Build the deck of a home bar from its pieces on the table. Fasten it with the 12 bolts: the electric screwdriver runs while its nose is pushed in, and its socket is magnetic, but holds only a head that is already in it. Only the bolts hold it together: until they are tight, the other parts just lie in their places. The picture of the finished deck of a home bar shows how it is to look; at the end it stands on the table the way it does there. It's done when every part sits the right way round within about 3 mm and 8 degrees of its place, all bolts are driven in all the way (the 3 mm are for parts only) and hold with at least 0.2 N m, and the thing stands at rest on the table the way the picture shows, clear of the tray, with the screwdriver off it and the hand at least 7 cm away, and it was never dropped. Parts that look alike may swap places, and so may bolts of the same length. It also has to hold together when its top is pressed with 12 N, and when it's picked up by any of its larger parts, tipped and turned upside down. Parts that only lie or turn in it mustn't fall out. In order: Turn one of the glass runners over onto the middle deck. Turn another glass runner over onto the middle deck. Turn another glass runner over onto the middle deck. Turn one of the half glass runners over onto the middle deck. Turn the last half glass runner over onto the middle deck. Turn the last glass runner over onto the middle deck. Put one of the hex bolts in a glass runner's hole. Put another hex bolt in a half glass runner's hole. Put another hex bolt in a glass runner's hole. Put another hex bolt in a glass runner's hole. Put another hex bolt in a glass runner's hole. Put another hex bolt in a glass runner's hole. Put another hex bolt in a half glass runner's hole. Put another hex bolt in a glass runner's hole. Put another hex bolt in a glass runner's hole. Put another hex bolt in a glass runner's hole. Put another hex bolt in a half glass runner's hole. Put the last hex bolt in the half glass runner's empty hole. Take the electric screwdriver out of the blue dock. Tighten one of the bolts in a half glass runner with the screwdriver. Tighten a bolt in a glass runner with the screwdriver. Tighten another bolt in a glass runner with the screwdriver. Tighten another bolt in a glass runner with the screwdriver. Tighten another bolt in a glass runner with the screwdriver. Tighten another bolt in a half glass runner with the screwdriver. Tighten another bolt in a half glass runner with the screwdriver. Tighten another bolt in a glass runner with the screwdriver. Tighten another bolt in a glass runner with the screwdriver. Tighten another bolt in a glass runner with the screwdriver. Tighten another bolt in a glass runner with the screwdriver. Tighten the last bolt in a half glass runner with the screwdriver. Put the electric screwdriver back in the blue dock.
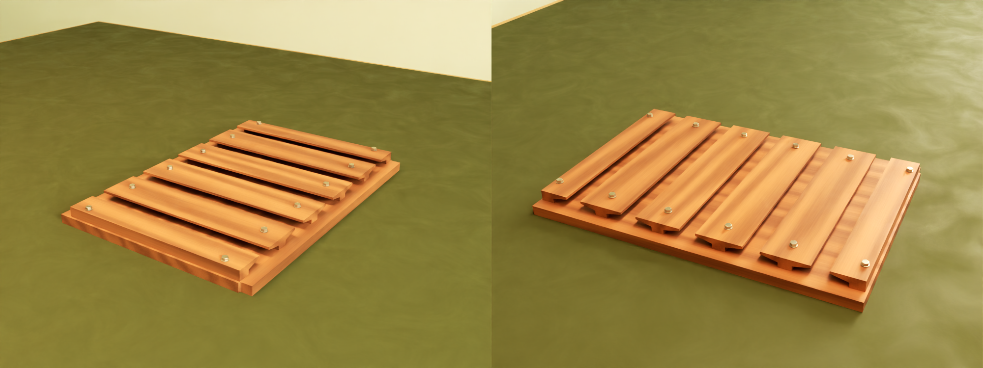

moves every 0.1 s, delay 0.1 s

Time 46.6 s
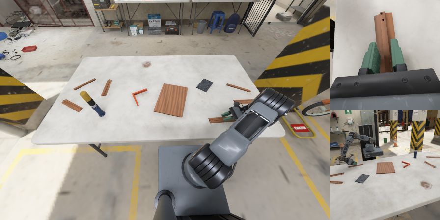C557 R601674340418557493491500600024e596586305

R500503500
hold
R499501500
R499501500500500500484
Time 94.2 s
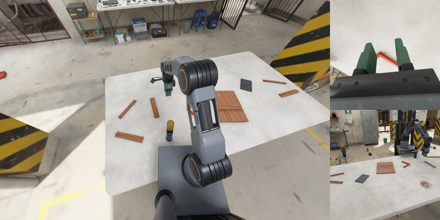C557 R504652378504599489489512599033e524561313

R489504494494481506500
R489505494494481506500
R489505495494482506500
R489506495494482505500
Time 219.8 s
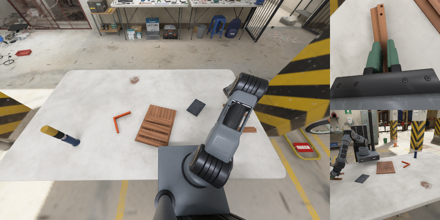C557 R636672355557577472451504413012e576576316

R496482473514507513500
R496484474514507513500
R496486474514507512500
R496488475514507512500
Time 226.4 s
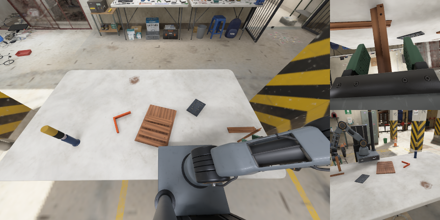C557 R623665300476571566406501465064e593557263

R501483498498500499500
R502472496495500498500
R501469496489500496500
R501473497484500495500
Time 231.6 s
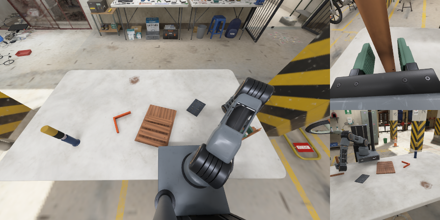C557 R624661304534512407406500465045e582582316

hold
hold
hold
R498496501501500499491
R493486503502502498500
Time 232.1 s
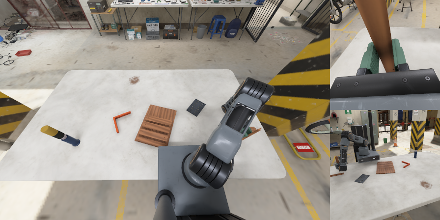C557 R624661304534512407406500465028e582582316

R485479507504506496500
R475481513507510493500
R468486518510512491500
R465491519511513490500
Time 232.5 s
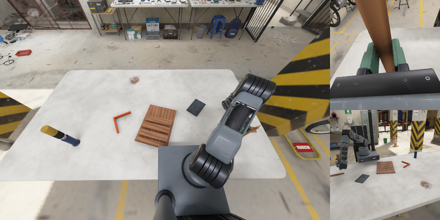C557 R618655306528516405404507472028e578576315

R465494517510514490500
R466496516510514490500
R466498517511514490500
R465500518511513491500
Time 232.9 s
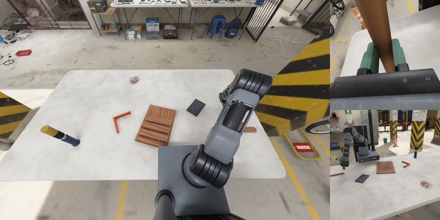C557 R603652314514528405403524493028e572571315

R465501519510513491500
R465501518510514490500
R465501516511514490500
R464502516511514491500
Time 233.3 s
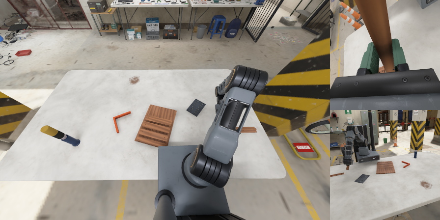C557 R589652321502541409408537515028e566568315

R463502517511513491500
R463503517511513490500
R463503517511514490500
R463503518511514490500
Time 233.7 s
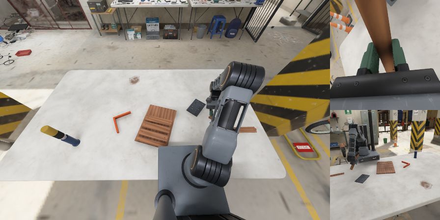C557 R574653327493555417419545537028e559563314

R464503518511514491500
R465504517511513491500
R466505517510513491500
R466505518510514490500
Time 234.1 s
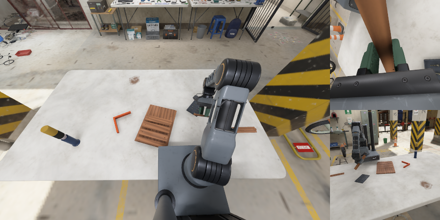C557 R559654335487569429434548558028e553559312

R464505518511514490500
R464505518511513490500
R465506518511513491500
R466507517511513491500
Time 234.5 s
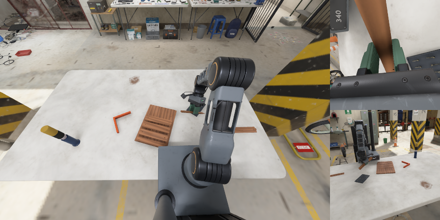C557 R544656342486581443454546576028e546556310

R466507516511513491500
R465508517511513490500
R465509518511513490500
R464510518511513491500
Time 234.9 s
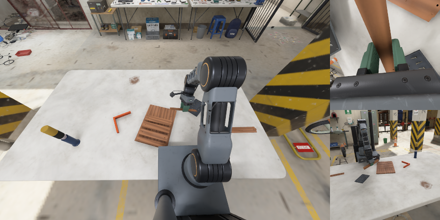C557 R530660349489590459475538589028e538555309

R464510517511513491500
R465511517511513491500
R465511517511513491500
R466512517511513491500
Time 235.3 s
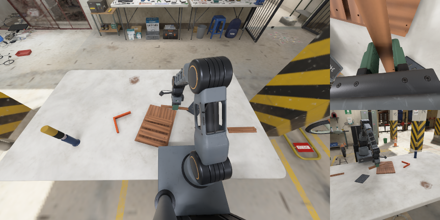C557 R515664356496597475497525597028e530556309

R465514517511513490500
R466517516510513490500
R471519513509511492500
R480521510507508494500
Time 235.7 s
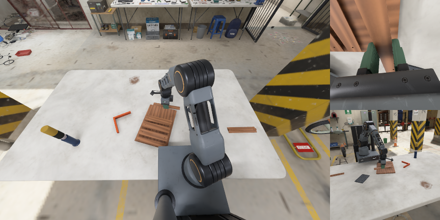C557 R500670363507599490518508598028e519561311

R488521506504505497500
R495518503502502499500
R499512501
hold
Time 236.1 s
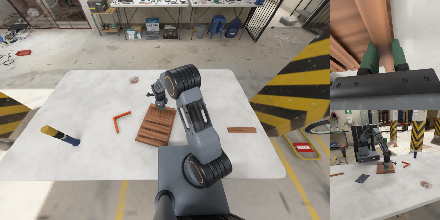C557 R494678366512599496526501596028e514567315

hold
R500500500
hold
hold
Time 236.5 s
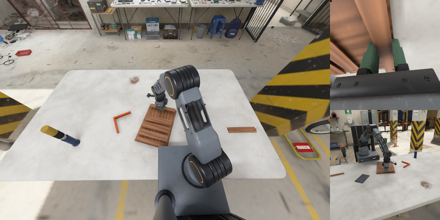C557 R494680366512599497526500597028e513568315

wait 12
R501500500
R501502501
R501504501
R500504501
R500503500501500500500
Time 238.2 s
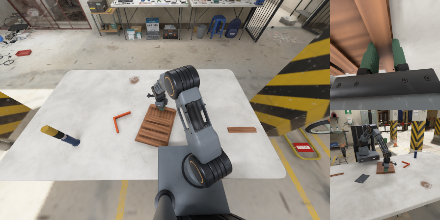C557 R494681366512599497526500597028e513569316

R500502500
R500502500
hold
R501501500
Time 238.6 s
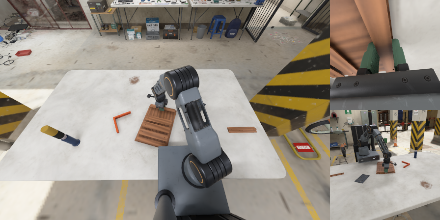C557 R494682366512599497526499597028e513569316

R501502500
hold
R500502500500500500500
R500503500
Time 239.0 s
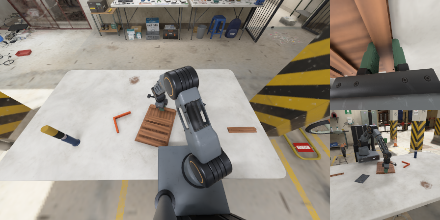C557 R494682366512599497526499596028e513570316

hold
R500502500
hold
hold
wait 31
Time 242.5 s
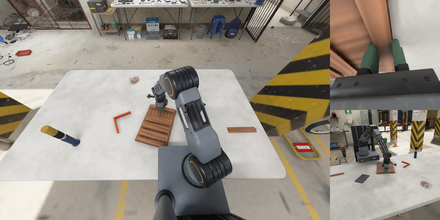C557 R494682367511599498526499596028e513570316

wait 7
R500502500499500499514
R500502500499500499506
hold
R500502500500500499500
hold
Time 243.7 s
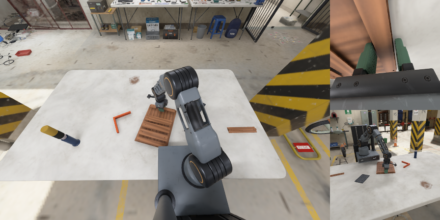C557 R494683366512599497526500596037e513570316

hold
R501498500
R501495500
R501491500
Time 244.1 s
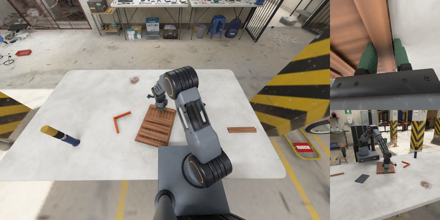C557 R494683366512599497526499596033e513570316

R500489500
R505486499500500501500
R513482496500499502500
R525481492500498505500
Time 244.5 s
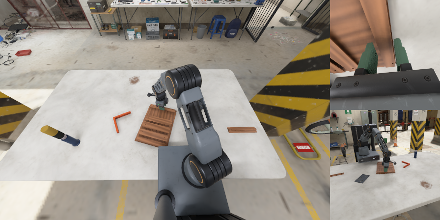C557 R495678366512599497526499596033e514567314

R537484489501498507500
R546489486501498509490
R550492485501497509500
R550494485501497509500
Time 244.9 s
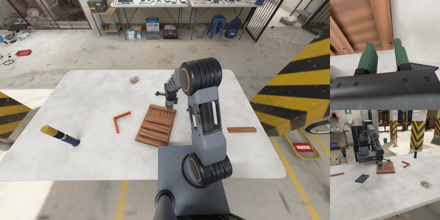C557 R511671361500600499523501597033e525558309

R551495484501497509500
R551496484501497509500
R551496484501497509500
R550497484501497509500
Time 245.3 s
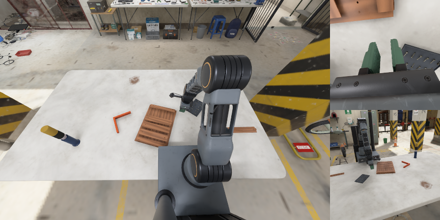C557 R532669355486599500519503598023e538552305

R550498484501496509500
R550499484501496509500
R550499484501497509500
R551499484501497509500
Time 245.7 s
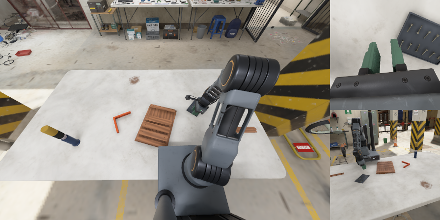C557 R553668348472596501514503599023e552550301

R551499484501496508500
R552500484501496509500
R551502484500497509500
R551504484500497509500
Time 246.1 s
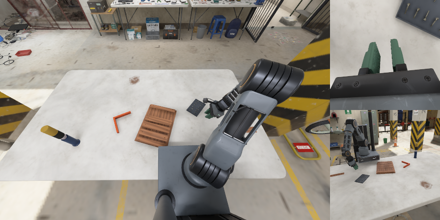C557 R572668342461592501509503600023e566553299

R551503484501497508500
R552503484501497509500
R551503485501497509500
R551504485501496509500
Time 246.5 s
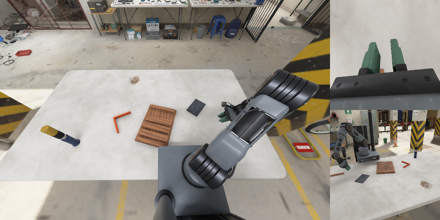C557 R596669335447585500505503600023e581560298

R551504485501496509500
R550506485501497509500
R549508486501497508500
R545510486501497508500
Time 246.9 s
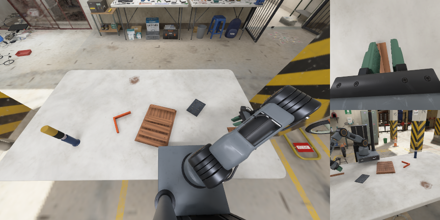C557 R617671329436577499500501600023e595573295

R538511488500498507500
R527513491500499505500
R515514495500499502500
R506511498
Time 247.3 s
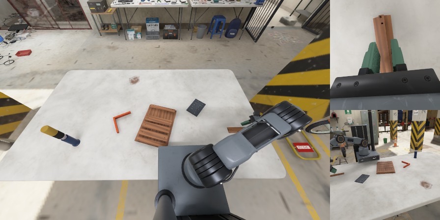C557 R632675324429571498497500600023e606589293

R502506500
hold
hold
hold
hold
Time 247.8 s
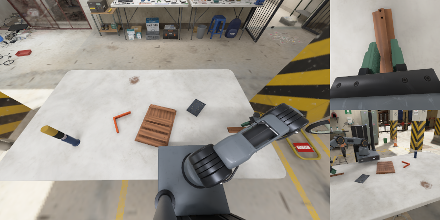C557 R633678324430571497497500600023e607593293

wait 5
R500501500
R499504500
R499507500
R500508500
R501506500
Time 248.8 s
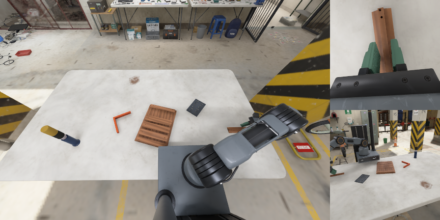C557 R632679324430571497497501600023e607594293

R500504500
R500503500
hold
R500501500
